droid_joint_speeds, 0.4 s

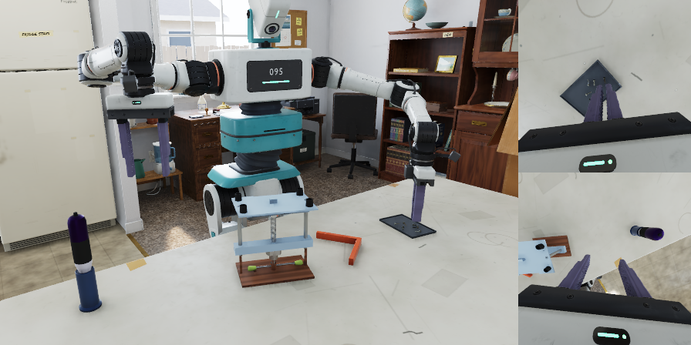R joints 119 75 -109 89 -82 99 43, 431 -484 295, 0 1 -100, -49 -87 -1, 66. L joints 72 44 -89 81 -101 76 91, 515 278 55, 0 0 -100, 80 -60 0, 8. Torso joints 399. Base. Camera 1287 -646 542, -85 43 -29, 46 89 -2

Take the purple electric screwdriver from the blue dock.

[-0.17, 0.05, 0.00, -0.66, -0.12, -0.10, 0.49, 0.48, -0.04, -0.02, -0.01, -0.06, -0.02, -0.05, -0.03, 0.93, 0.000, 0.000, 0.000, 0.000]
